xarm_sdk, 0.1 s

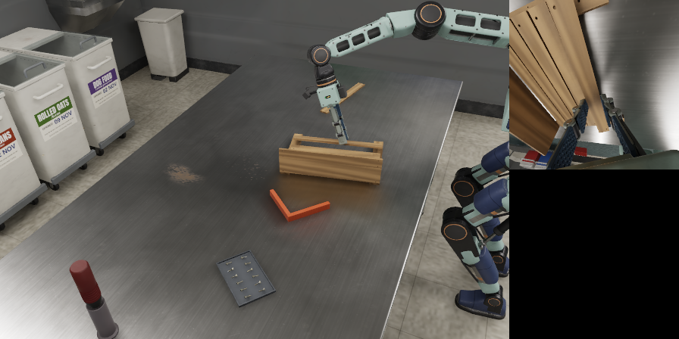R 557 305 53, -38 14 -91, 19 -96 -22, 30. Base. Camera 189 1528 859, 41 -69 -59, -88 -47 -6
arm.set_servo_cartesian([556.5, 304.6, 53.5, -166.3, 19.8, 15.8])
arm.set_gripper_position(184)
base.move(0.0, 0.0, 0.0)

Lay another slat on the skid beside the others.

arm.set_servo_cartesian([558.6, 308.2, 44.5, -166.5, 19.5, 16.3])
arm.set_gripper_position(100)
base.move(0.0, 0.1, 0.0)
